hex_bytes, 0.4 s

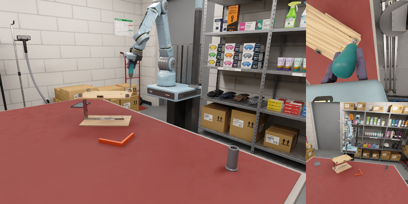R -128 113 1316, -29 94 19, 73 9 67, 34. Base. Camera 450, 0 26 97, 100 -1 0

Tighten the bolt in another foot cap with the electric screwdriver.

7F380A825800800800FFF800800800
